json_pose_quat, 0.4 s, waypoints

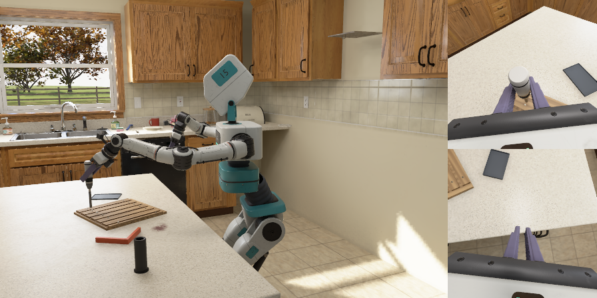R 419 -270 170, 41 0 -91, 0 -100 0, 14. L 777 169 176, 66 -29 -69, -37 -93 4, 32. Base. Camera 361 2025 594, -12 -98 -16, -99 12 -1
{"right": {"position": [0.419, -0.270, 0.170], "rotation": [0.001, 0.977, 0.000, 0.211], "gripper": 0.014}, "left": {"position": [0.777, 0.169, 0.176], "rotation": [0.090, 0.904, -0.164, 0.384], "gripper": 0.032}, "base": [0.000, 0.000, 0.000]}

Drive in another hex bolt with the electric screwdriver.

{"right": {"position": [0.418, -0.270, 0.170]}, "left": {"position": [0.768, 0.173, 0.167], "rotation": [0.073, 0.908, -0.171, 0.376], "gripper": 0.000}}
